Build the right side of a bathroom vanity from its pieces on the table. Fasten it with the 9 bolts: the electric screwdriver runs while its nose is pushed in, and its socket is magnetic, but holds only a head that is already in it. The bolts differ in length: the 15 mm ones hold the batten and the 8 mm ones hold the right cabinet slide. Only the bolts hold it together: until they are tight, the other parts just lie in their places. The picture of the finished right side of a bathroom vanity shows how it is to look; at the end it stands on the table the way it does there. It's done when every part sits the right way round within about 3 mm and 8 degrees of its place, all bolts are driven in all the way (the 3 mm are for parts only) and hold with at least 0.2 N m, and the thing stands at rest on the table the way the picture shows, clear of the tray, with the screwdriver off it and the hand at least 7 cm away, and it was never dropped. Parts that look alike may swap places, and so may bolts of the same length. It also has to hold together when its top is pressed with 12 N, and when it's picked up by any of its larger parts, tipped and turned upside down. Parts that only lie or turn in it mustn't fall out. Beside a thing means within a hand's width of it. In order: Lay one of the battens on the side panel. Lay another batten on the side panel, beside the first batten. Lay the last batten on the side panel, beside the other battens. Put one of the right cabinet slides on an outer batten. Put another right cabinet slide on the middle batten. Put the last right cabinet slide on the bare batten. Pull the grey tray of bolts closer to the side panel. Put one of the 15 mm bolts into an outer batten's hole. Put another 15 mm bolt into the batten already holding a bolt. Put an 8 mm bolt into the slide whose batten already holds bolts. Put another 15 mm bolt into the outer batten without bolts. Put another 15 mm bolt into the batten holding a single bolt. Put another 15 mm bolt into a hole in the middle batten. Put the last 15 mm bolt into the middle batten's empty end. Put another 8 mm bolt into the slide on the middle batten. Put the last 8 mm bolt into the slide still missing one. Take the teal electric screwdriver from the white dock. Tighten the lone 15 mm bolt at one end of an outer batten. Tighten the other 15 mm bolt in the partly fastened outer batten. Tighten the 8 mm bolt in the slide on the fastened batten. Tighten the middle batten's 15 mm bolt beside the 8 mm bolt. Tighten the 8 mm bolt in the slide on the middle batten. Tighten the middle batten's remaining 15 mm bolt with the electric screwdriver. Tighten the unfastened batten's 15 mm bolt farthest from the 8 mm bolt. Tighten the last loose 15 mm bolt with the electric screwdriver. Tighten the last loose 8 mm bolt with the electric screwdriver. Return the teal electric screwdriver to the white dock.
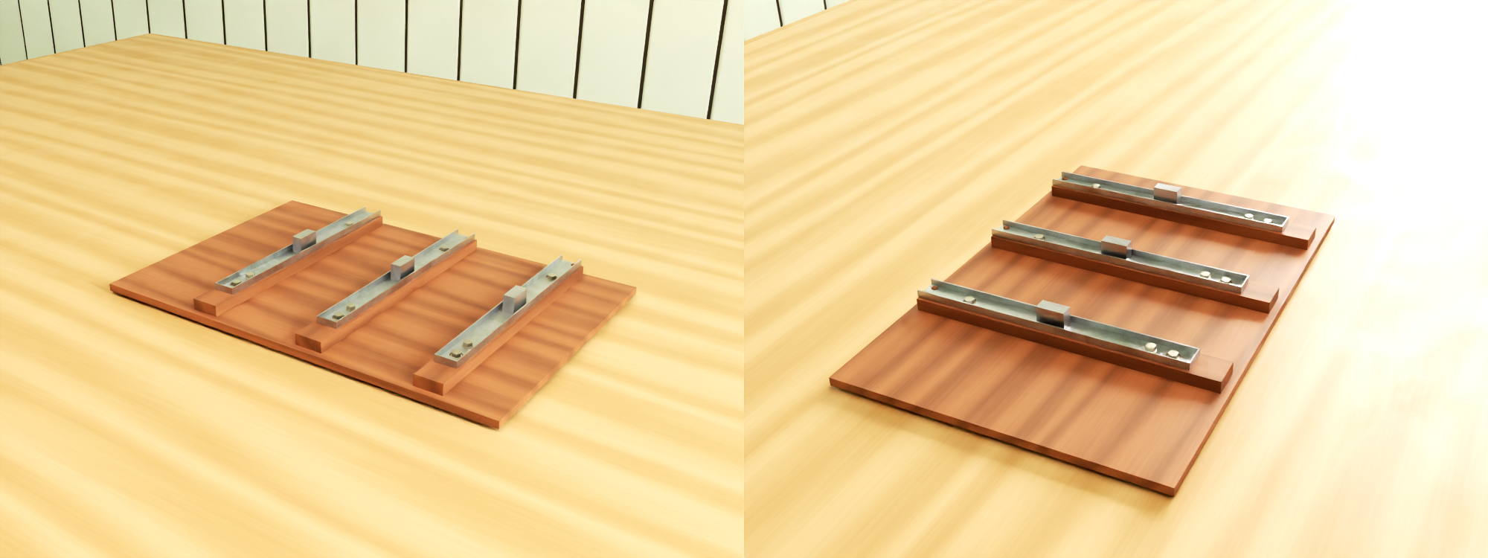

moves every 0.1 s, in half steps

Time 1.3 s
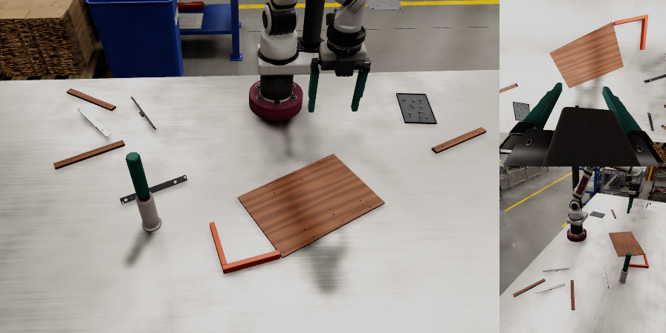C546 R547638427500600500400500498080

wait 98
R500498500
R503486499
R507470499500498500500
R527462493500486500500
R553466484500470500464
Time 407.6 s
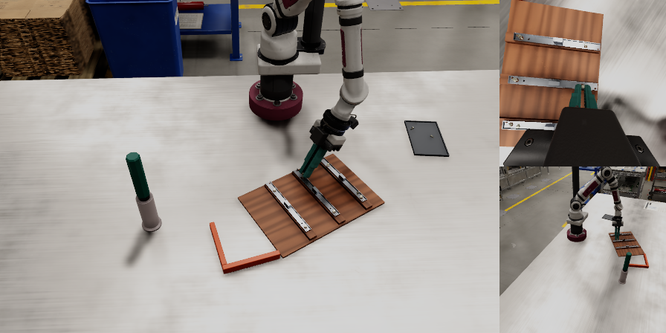C546 R539700438461590482450495586006

hold
R497502501
hold
hold
hold
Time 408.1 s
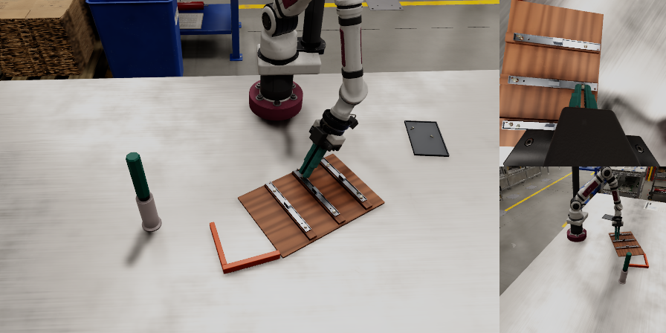C546 R538700438461590481449496586006

hold
hold
hold
hold
hold
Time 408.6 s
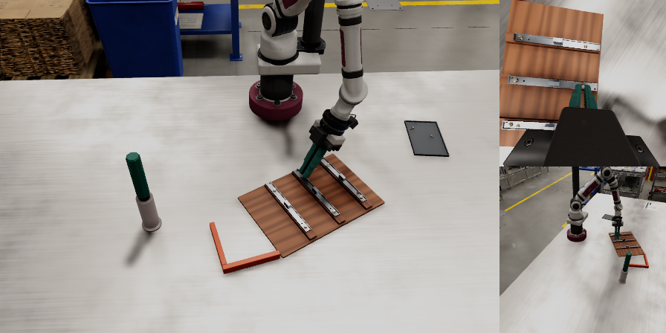C546 R538700438461590481449496586006

R498504499
R496504498
R498504499
hold
hold
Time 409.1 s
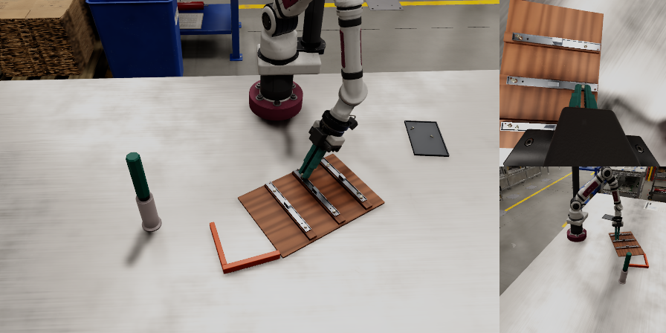C546 R538701438461590482449495586006

R501498503
R500500504
hold
hold
R499500502
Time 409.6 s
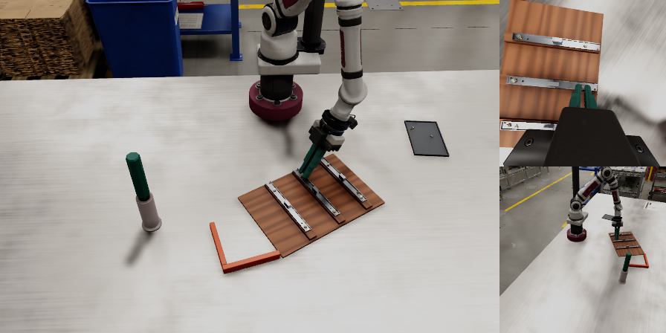C546 R538701439461590481449496586006

hold
hold
hold
hold
hold
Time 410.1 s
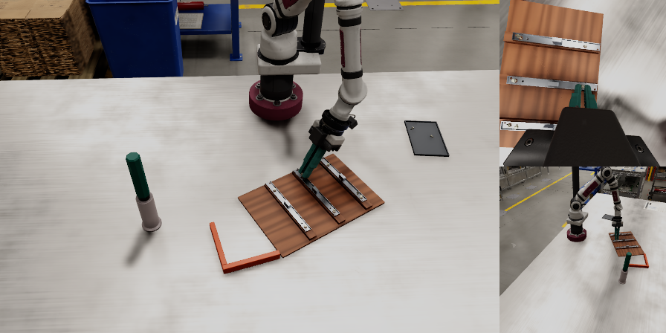C546 R538701439461590481449496586006

hold
R499500502500500500514
R499502502500500500504
R500502500
hold
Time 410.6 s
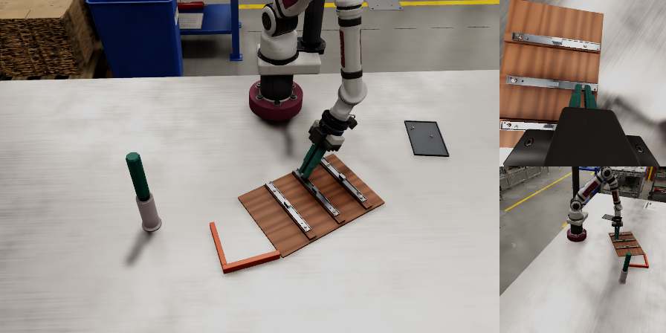C546 R538701439461590481449496586006

hold
hold
hold
hold
hold
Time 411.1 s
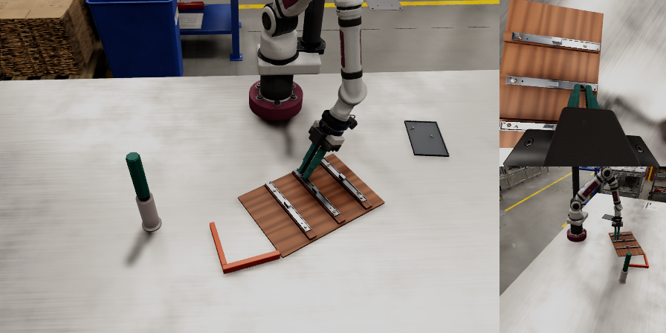C546 R538701439461590481449496586010

hold
hold
hold
hold
hold
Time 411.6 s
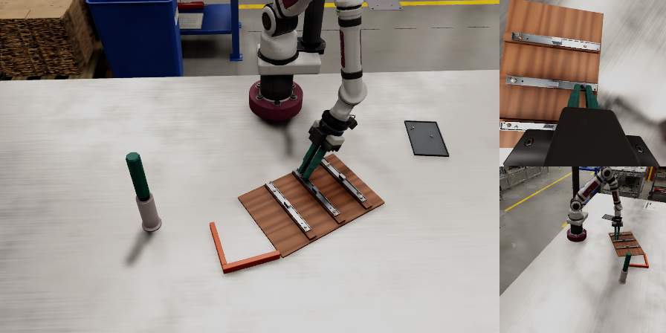C546 R538701439461590481449496586010

hold
hold
hold
hold
hold
hold
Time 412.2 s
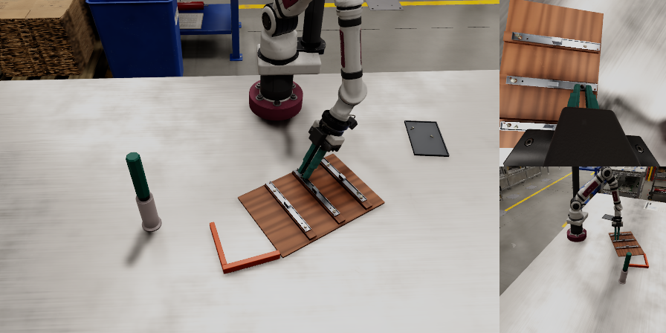C546 R538701439461590481449496586010

hold
hold
hold
hold
hold
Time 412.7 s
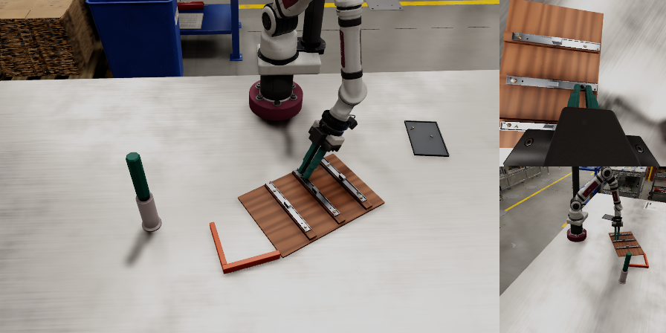C546 R538701439461590481449496586010

hold
hold
hold
hold
hold
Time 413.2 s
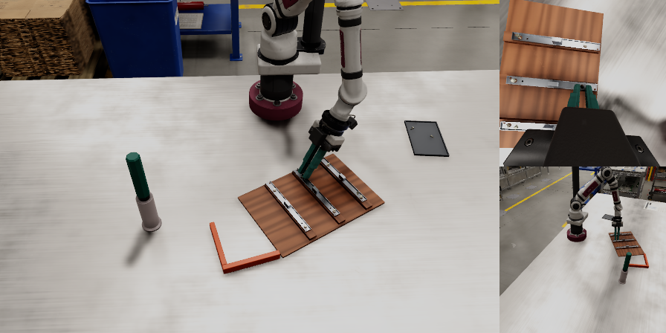C546 R538701439461590481449496586010

hold
hold
hold
hold
hold
hold
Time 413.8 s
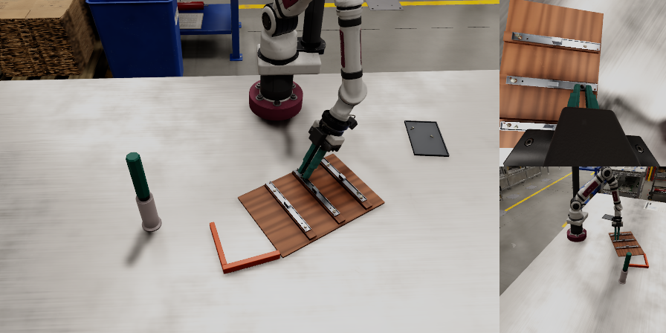C546 R538701439461590481449496586010

hold
hold
hold
hold
hold
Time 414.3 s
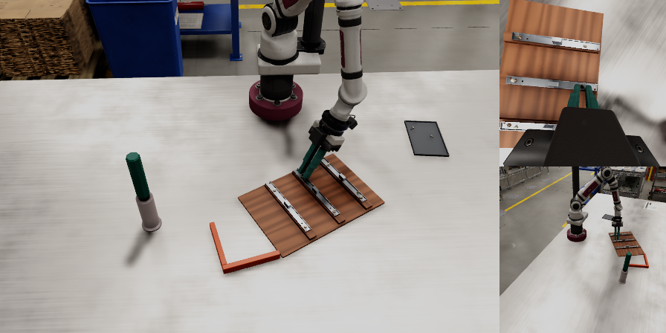C546 R538701439461590481449496586010

hold
hold
hold
hold
hold
hold
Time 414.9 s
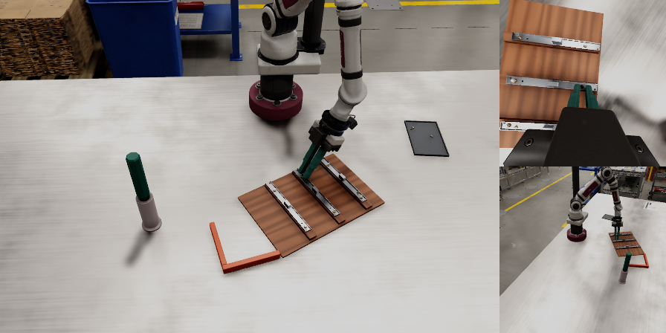C546 R538701439461590481449496586010

hold
hold
hold
hold
hold
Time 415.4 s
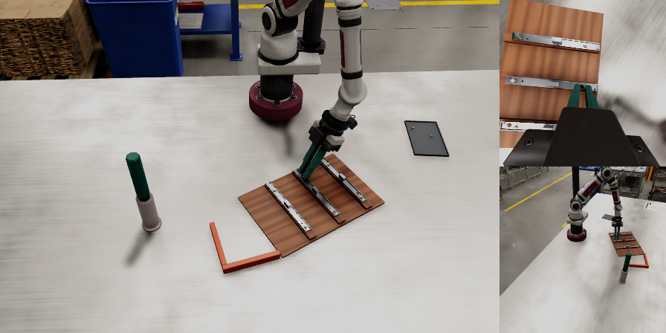C546 R538701439461590481449496586010

hold
hold
hold
hold
hold
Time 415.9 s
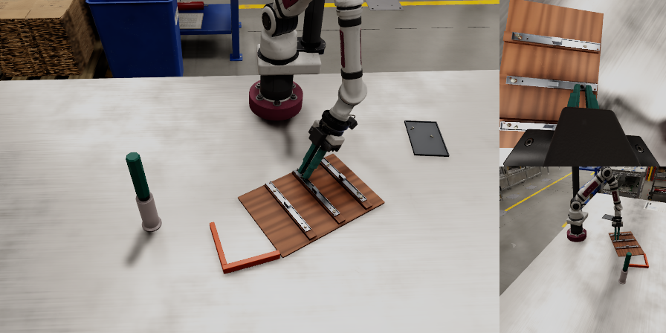C546 R538701439461590481449496586010

hold
hold
hold
R500490500
R500474500502498501500
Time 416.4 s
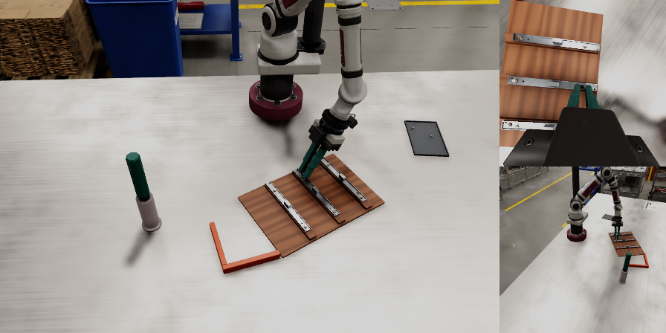C546 R538700439461590481449496586010

R516458498504490500500
R544450495509478500500
R574460496513466501511
R595482498517456501500
R603498504518452499500
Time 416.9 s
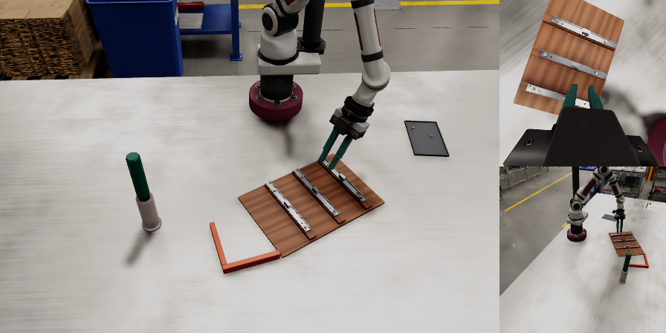C546 R554691438465592481428488569021

R602506508518450499500
R599508514518448499500
R597508517519448497500
R599510522518450495500
R600510527518450495500
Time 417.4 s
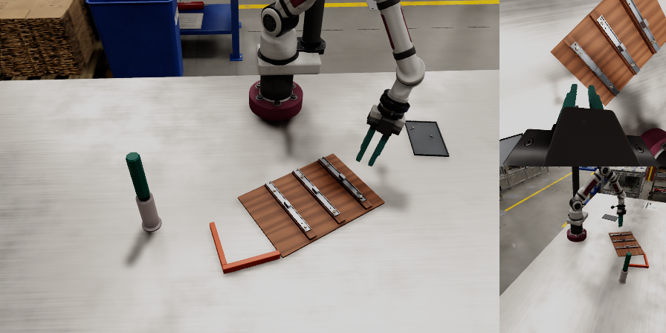C546 R580693442475595482406481529021

R601510534515450496500
R599508538515450496500
R597508543516452494500
R594508549516452494500
R594508555516450494500
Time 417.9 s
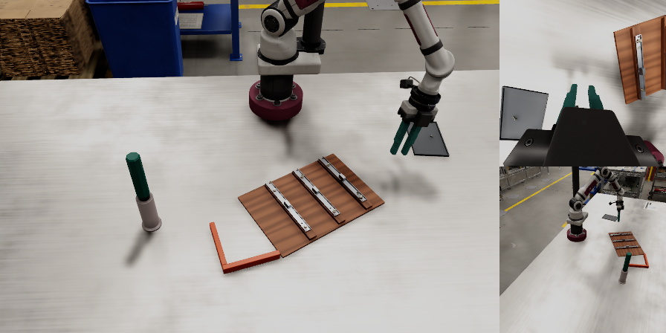C546 R605694453485598486403482484021

R591506556514450493500
R588506559515452491500
R583506563515452491500
R577506567514454493500
R570506569512454492500
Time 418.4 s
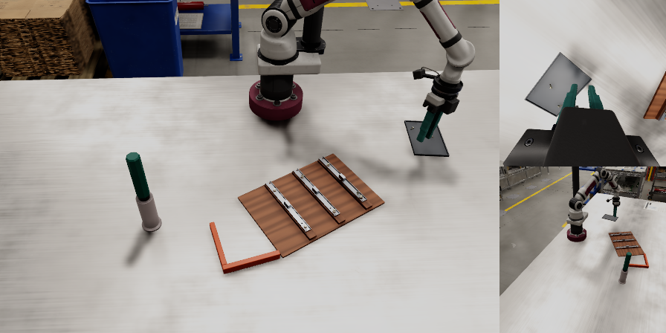C546 R626696469494600493418491444021

R563512565512458492500
R556520562510462491500
R542528549508472492500
R524534530506482496500
R510528513503492497500
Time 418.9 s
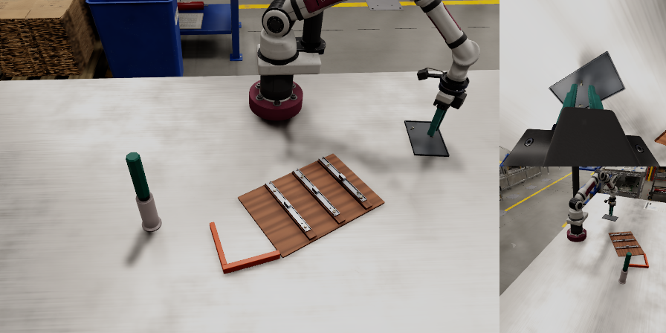C546 R636702481499600499434499425021

R504514506
R501504503
hold
hold
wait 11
R501508498500504500500
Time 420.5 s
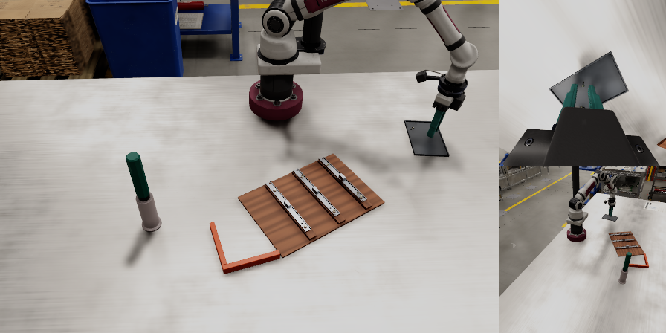C546 R637703481500600499435500424021

R501514498500508500500
R501516498
R501514498
R500510500
R500504500
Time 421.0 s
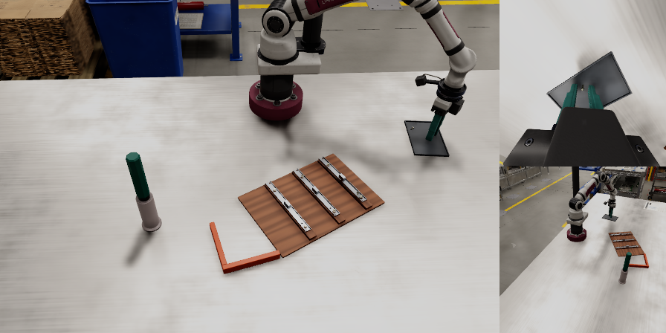C546 R637706481500600499432500427021

hold
R500500500500500500479
hold
hold
hold
hold
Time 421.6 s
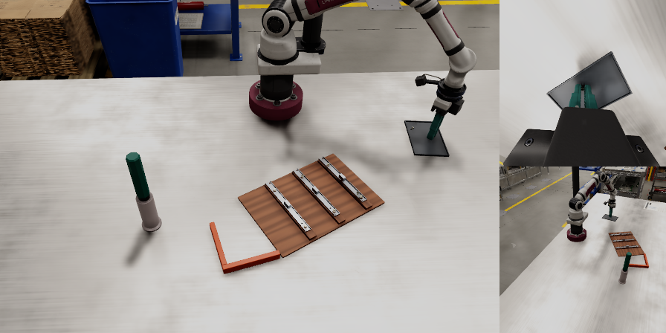C546 R637706481500600499432500427006

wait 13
R500498500
R497482497
R494464489500494500500
R485456460500478500500
R475462432501460503500
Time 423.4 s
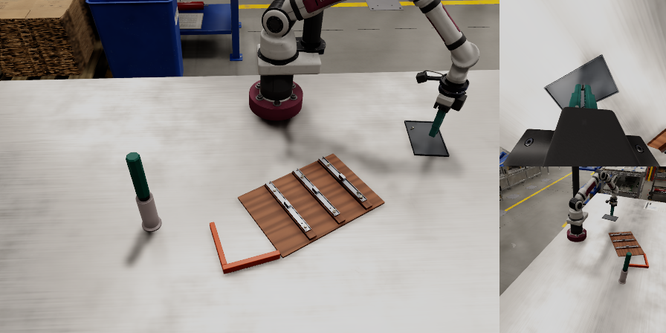C546 R635699476501600500440500420006

R468478415501448503500
R461494410499442502500
R453506409498442499500
R449510409498442499500
R449512418497446501500
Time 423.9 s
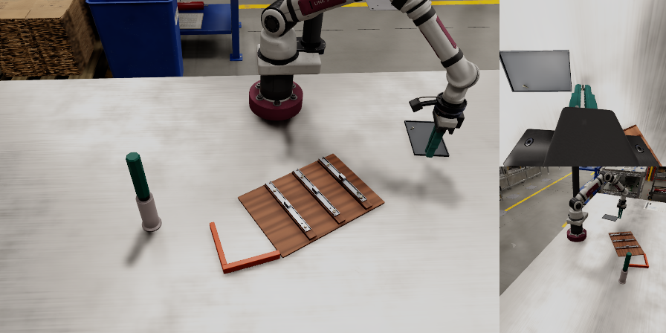C546 R623699453501600501486502401006

R454516431497452501500
R466526450497466501500
R478536471497480501500
R490536487
R498526499500498500515
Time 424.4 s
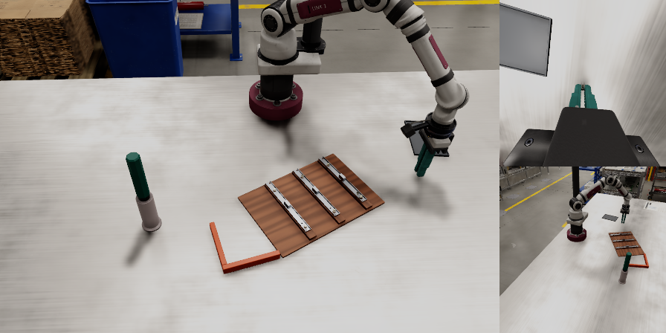C546 R617705444500600501508501400006

R502512501
hold
hold
hold
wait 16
R500490500
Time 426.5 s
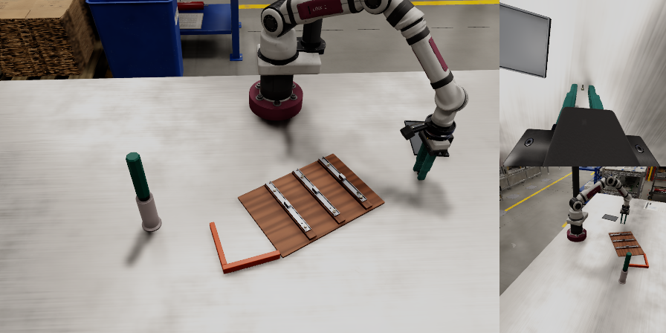C546 R617707444500600501508501400021

R501472498
R500468500509514500500
R500478500523534502500
R497492501533548504500
R499496502536552503500
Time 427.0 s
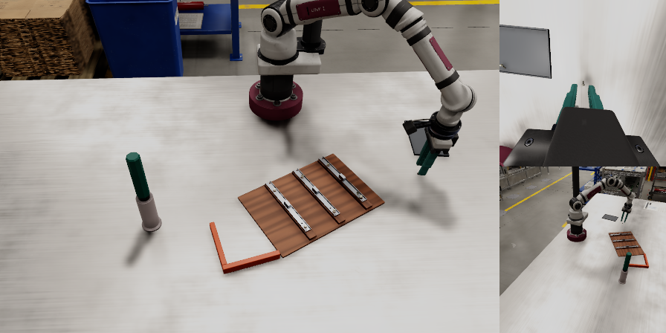C546 R617701444500599511493511401021

R499498502538554504500
R499498502538554504500
R501498503538554504500
R501496503536554503500
R502496501536554503500
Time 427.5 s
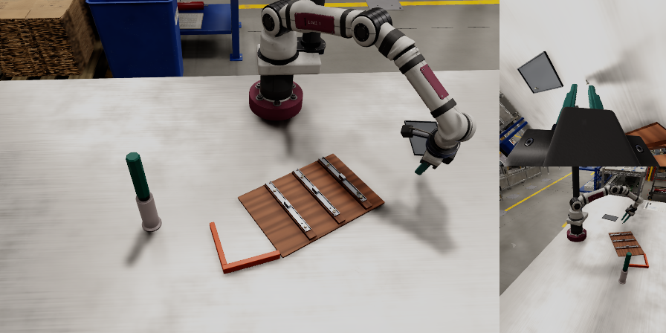C546 R617700445511590543444541428021

R501496498536554503500
R501496498539554502500
R503496499539554502500
R503498499536552503500
R502500501536554503500
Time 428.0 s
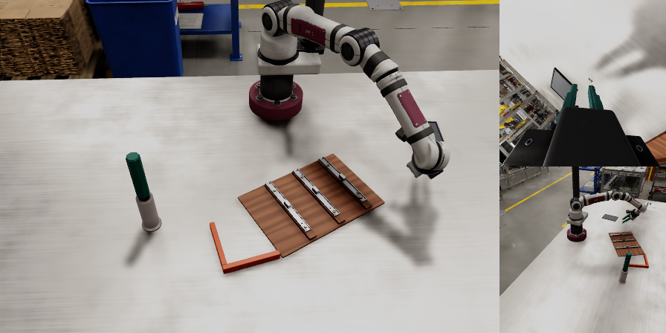C546 R618699444534573559419555479021

R504498502536554503500
R504498502538554504500
R504500502538554504500
R504502502538554504500
R501504503536554503500
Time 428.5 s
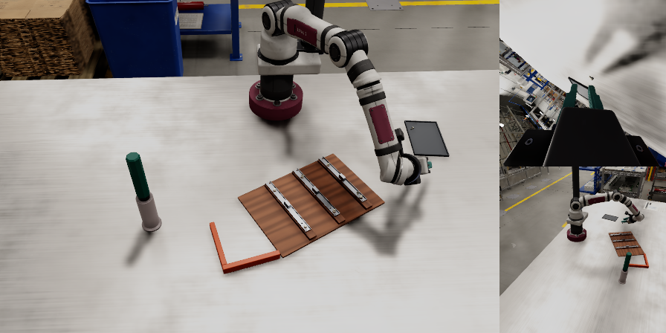C546 R619699445561555557421549537021

R499506502536554503500
R500506500536554503500
R501506498538552504500
R501506498536552503500
R499506497536552503500
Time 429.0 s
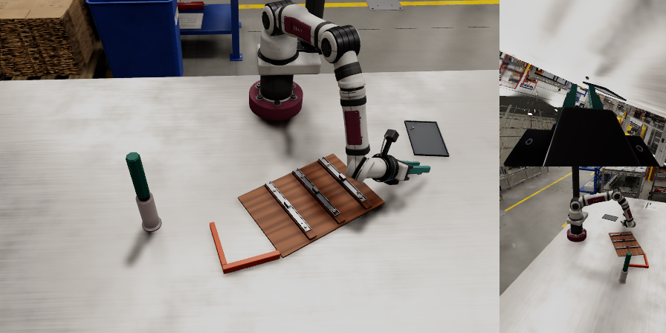C546 R619701445582542540446530579021

R496506498536552503500
R496506498535550505500
R498506499529542504500
R498504499521530503500
R498502499513518501500
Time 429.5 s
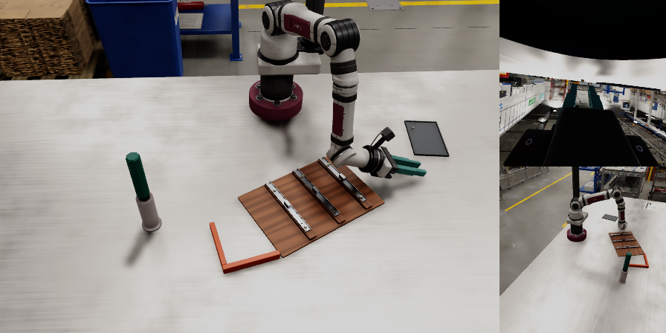C546 R618703444592537513485503599021

hold
hold
hold
hold
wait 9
R499506497
